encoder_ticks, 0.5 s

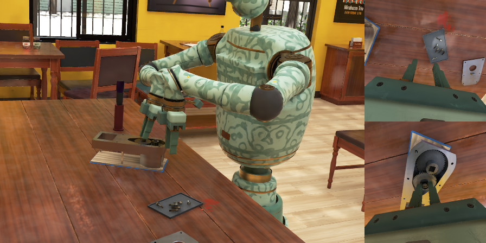R joints 69 34 -78 122 90 -118 122, 433 -108 870, 28 0 -96, 0 100 0, 17. L joints 89 45 -84 111 120 -112 96, 459 193 933, 0 0 -100, 12 99 0, 40. Torso joints 294. Base. Camera 1017 1432 1423, -41 -87 -29, -91 41 8
2837,2431,1159,3437,3077,700,3440,17,3064,2563,1096,3315,3417,768,3136,40,294,0,0,2048

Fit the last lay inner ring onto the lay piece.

2831,2431,1158,3436,3066,705,3437,7,3064,2563,1096,3315,3417,768,3136,40,294,0,0,2048
